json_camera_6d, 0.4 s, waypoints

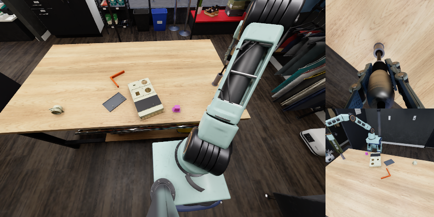R 423 -316 682, -1 49 87, -89 -40 21, 30. Base. Camera 1426, 0 -50 -87
{"arm": {"position": [0.423, -0.316, 0.682], "rotation": [-0.449, 0.775, -0.445, -0.893, -0.396, 0.213], "gripper": 0.030}, "base": [0.000, 0.000, 0.000]}

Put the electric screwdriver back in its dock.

{"arm": {"position": [0.423, -0.288, 0.730], "rotation": [-0.449, 0.775, -0.445, -0.893, -0.396, 0.213], "gripper": 0.019}, "base": [0.000, 0.000, 0.000]}
